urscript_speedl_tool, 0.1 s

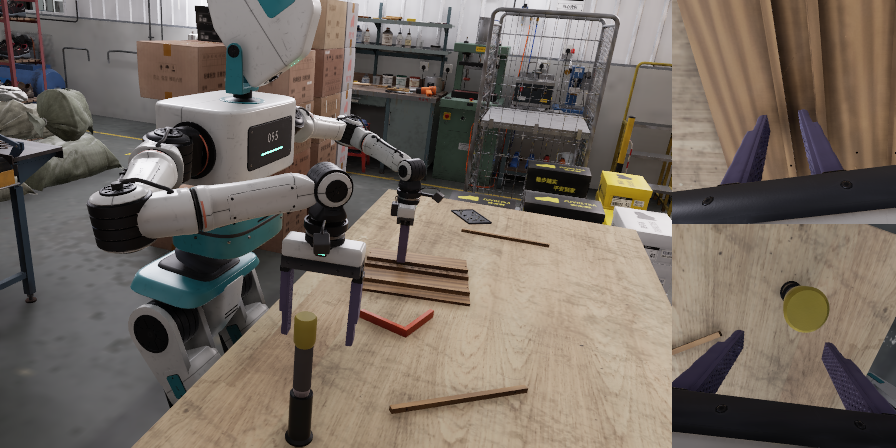R 4 500 824, -1 100 -1, -98 -1 21, 100. L 239 640 1507, 0 100 1, -18 1 -98, 38. Base. Camera 678, 2 35 94, 100 -7 0

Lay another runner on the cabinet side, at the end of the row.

speedl(in_tool([0.000, 0.000, 0.000, 0.00, 0.00, 0.00]), a=5) # right
rq_move(55) # right
speedl(in_tool([0.007, -0.007, -0.146, 0.00, 0.00, 0.00]), a=5) # left
rq_move(180) # left
set_base([0.000, 0.000, 0.00])
